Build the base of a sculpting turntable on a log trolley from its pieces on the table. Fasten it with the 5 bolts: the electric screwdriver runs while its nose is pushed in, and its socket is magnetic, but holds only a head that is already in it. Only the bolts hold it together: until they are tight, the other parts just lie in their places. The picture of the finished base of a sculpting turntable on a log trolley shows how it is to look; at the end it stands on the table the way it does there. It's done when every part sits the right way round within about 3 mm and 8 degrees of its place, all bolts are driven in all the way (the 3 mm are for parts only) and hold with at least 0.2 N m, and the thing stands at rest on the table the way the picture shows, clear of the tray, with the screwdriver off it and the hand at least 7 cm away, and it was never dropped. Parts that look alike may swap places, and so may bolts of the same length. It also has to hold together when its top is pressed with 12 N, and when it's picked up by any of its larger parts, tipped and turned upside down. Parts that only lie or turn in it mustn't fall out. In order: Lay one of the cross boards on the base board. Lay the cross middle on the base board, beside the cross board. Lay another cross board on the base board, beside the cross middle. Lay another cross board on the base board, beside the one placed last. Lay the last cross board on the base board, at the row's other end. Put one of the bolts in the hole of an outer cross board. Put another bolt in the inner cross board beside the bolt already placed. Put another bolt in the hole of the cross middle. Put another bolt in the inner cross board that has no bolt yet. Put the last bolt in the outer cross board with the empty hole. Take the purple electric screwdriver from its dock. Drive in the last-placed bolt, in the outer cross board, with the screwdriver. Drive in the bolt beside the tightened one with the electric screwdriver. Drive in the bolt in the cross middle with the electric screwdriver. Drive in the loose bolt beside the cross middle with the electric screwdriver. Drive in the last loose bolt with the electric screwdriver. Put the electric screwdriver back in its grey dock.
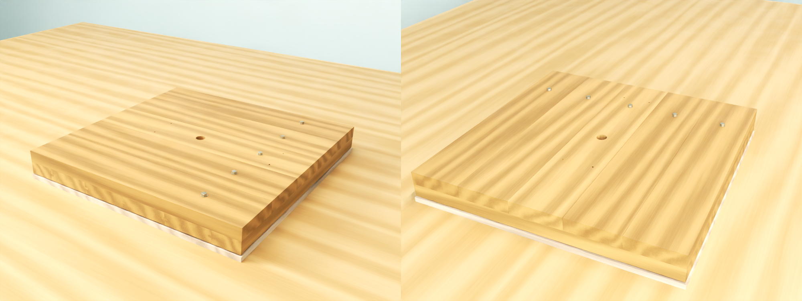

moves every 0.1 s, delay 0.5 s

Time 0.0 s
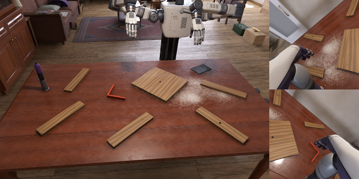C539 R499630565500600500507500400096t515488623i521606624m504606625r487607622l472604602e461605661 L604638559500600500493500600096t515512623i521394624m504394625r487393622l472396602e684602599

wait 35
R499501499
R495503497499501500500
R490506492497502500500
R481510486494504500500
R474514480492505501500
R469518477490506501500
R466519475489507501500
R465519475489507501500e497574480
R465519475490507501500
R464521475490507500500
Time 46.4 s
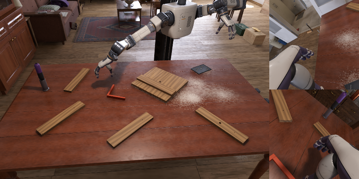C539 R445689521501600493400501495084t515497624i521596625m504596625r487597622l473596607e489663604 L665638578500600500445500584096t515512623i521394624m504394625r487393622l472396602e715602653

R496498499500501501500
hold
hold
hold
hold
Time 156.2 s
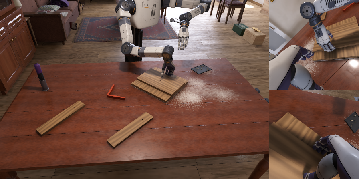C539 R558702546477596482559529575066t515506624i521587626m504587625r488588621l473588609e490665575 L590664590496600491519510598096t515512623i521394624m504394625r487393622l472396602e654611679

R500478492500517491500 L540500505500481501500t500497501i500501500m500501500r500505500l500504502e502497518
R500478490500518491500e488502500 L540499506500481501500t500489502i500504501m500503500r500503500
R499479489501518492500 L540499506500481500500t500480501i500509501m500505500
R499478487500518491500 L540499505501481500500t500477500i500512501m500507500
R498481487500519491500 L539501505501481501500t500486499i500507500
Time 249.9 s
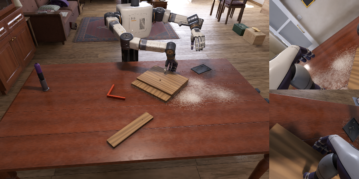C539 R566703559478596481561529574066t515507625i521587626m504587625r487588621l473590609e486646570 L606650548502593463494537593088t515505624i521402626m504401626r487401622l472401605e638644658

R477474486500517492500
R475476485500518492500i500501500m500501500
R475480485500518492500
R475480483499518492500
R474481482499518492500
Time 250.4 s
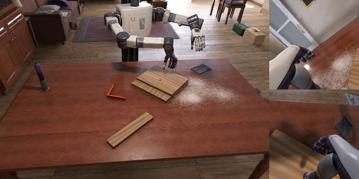C539 R563692558481596482571526566063t515507625i521584625m503585625r487587621l473590609e479642567 L606650548502593463494537593088t515505624i521402626m504401626r487401622l472401605e638644658

R472482481499518492500
R471483480499518492500e458494500
R471485479499519493500
R471486480500519493500
R472486481500518492500
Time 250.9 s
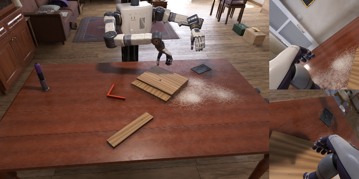C539 R552681551489598485590516541066t515507625i521587626m504587626r487587621l473590609e457639562 L606650548502593463494537593088t515505624i521402626m504401626r487401622l472401605e638643658

R472487481499518492500
R472487482499518492500
R472488482499518492500
R472487481499518492500
R472486480499518492500e471496511
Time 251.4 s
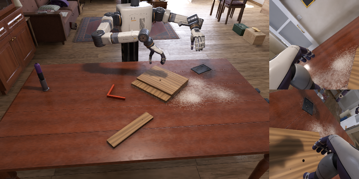C539 R538673542498599486599504511066t515507625i521587626m504587626r487587621l473590609e437637562 L606650548502593463494537593088t515505624i521402626m504401626r487401622l472401605e638644658

R472486478499519492500
R472486479499519492500
R472487480499518492500
R472486480499518492500
R472486480499518493500
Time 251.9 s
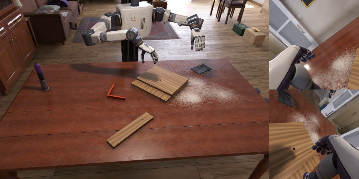C539 R525666533507598483597489480066t515507625i521587626m504587626r487587621l472590609e420637567 L606650548502593463494537593088t515505624i521402626m504401626r487401622l472401605e638644658

R472486482499518493500
R472486482499518492500
R472486482499518492500
R474486483499517493500e486496509
R477487485499516494500
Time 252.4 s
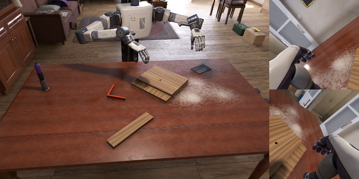C539 R512660523514597479586477454066t515507625i521587626m504587626r487587621l472590609e408636573 L606650548502593463494537593088t515505624i521402626m504401626r487401622l472401605e638643658

R483490489499512495500
R489492492499508496500
R494497496500504498500
hold
hold
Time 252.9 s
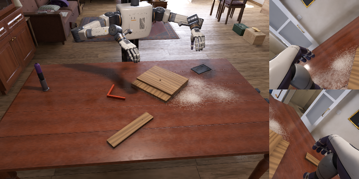C539 R498652513520594472563466430066t515507625i521587626m504587626r487587621l472590609e400635578 L606650548502593463494537593088t515505624i521402626m504401626r487401622l472401605e638644658

hold
hold
R500500500
hold
hold
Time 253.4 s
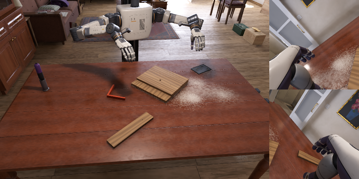C539 R492649510521592469551462423066t515507625i521587626m504587626r487587621l472590609e397635580 L606650548502593463494537593088t515505624i521402626m504401626r487401622l472401605e638645658

hold
B500500498
B500500493
B500500485
B500500478
B500500471
B500500464
B500500458
B500500452
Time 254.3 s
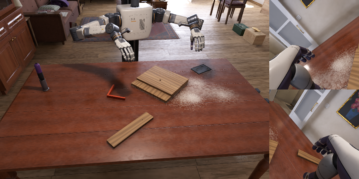C539 R490649510521593468550462422066t515507625i521587626m504587626r487587621l472590609e397635581 L604650547502593463495537593088t515505624i521402626m504401626r487401622l472401605e638645657

B500500446
B500500440
B500501436
B500501432
B500500427
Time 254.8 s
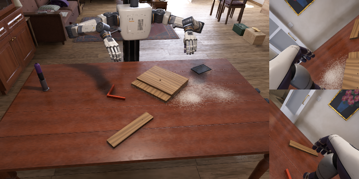C539 R469649512517593466540462417066t515507625i521587626m504587626r487587621l472590609e386635593 L586650534497593463507537593088t515505624i521402626m504401626r487401622l472401605e634645641

B500500423
B500500420
B500500418
B500500416
B499500414
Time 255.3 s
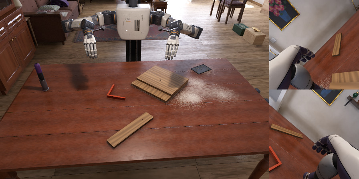C539 R431649524508593463520462410066t515507625i521587626m504587626r487587621l472590609e369635620 L550650518489593465528537589088t515505624i521402626m504401626r487401622l472401605e622645612

B499500413
B500501414
B500501414
B500500415
B500500417
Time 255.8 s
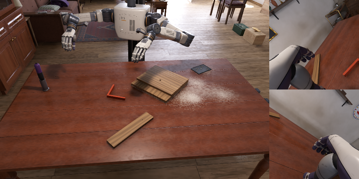C539 R387649551497593462492462408066t515507625i521587626m504587626r487587621l472590609e357635661 L499650510479593470554537576088t515505624i521402626m504401626r487401622l472401605e597645578

B500500419
B500500422
B500500425
B500500428
B500500433
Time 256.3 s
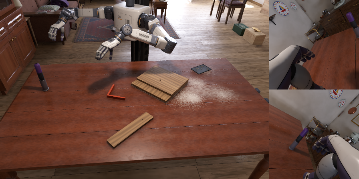C539 R352649593485592465463462415066t515507625i521587626m504587626r487587621l472590609e359635707 L446650519470593478575537555088t515505624i521402626m504401626r487401622l472401605e559645553

B499500437
B499500443
B500501448
B500501454
B500500461
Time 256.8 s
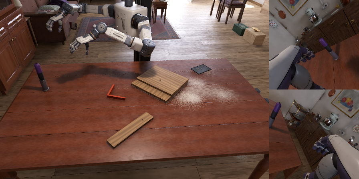C539 R334649638476592470441462429066t515507625i521587626m504587626r487587621l472590609e372635745 L403650540466593487587537532088t515505624i521402626m504401626r487401622l472401605e521645541

B500499467
B500500474
B500500480
B500500488
B500500495
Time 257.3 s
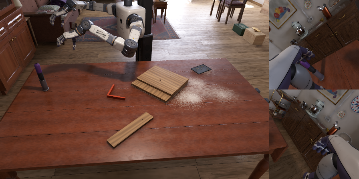C539 R329649670471593476428462442066t515507625i521587626m504587626r487587621l472590609e388635770 L378650561464593494592537515088t515505624i521402626m504401626r487401622l472401605e492645539

hold
hold
hold
hold
hold
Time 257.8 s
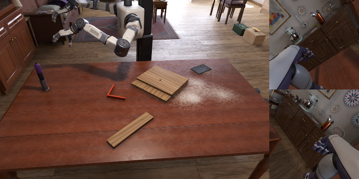C539 R328649684469592478424462447066t515507625i521587626m504587626r487587621l472590609e397635780 L369650571463593497593537508088t515505624i521402626m504401626r487401622l472401605e479645541

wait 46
L499499500502499500500
L499498500505499501500
L497495500510498502500
L496494500515497503500t500498500i500502500m500503500r500502500l500501501
L495492500518496504500t500495501i500501500m500501500
L495492499519496504500t500488502i500504501m500502500
L495490498519496504500t500484501i500507501m500504500
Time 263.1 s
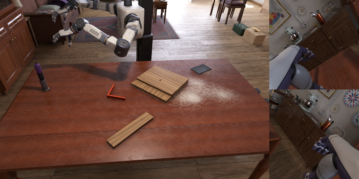C539 R328649684469593478424462447066t515507625i521587626m504587626r487587621l472590609e397635780 L369650571463593498593537509088t515505624i521402626m504401626r487401622l472401605e479645541

L495489498519496504500t500488501i500506501m500503500
L495488497520496504500t500495500i500503500m500502500
L496488496519496504500t500514499i500494499m500498500
L496488495519495504500t500515498
L496487494519495504500
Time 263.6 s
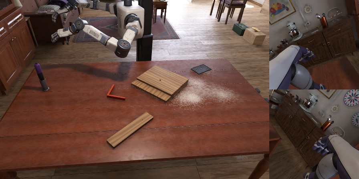C539 R328649684469593478424462447066t515507625i521587626m504587626r487587621l472590609e397635780 L366646572458588520590538524077t515496626i521405626m504403626r487403622l472403606e480646541

L496486494520496504500i500499499
L497486493520496504500
L498486492520496504500
L498486490520496504500
L498485488520496504500
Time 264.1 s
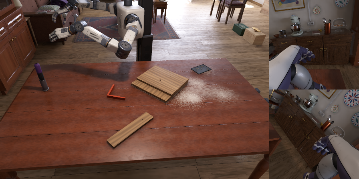C539 R328649684469593478424462447066t515507625i521587626m504587626r487587621l472590609e397635780 L364640571450575543585532542082t515501625i521404626m504404626r487403622l472403606e481649541

L499484488520496504500
L499484488519496504500
L499484487519496504500
L499484486519496504500
L499485485519496504500
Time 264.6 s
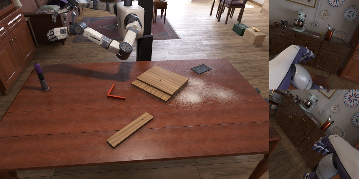C539 R328649684469593478424462447066t515507625i521587626m504587626r487587621l472590609e397635780 L362632568442553562580521557084t515503624i521404625m504404626r487403622l472403606e482651541

L500485484519496505500
L502485483519496505500
L503485481519496505500
L503484479519497505500
L503485479519497505500
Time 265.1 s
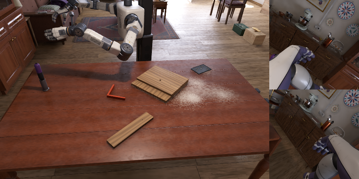C539 R328649684469593478424462447066t515507625i521587626m504587626r487587621l472590609e397635780 L361623562435527571575506566084t515503624i521404625m504404626r487403622l472403606e483653541

L503486478519497505500
L504486478519497505500
L505485477519497505500
L506485476519497505500
L507485474519496506500
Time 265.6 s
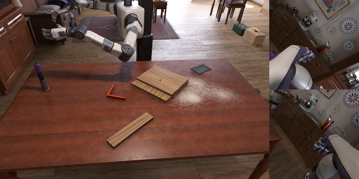C539 R328649684469593478424462447066t515507625i521587626m504587626r487587621l472590609e397635780 L362614553430498571571489570084t515503624i521404625m504404626r487403622l472403606e485655541

L507486473519496506500
L507487473519497506500
L508489473519498506500
L509491472519497507500
L510492472519497507500
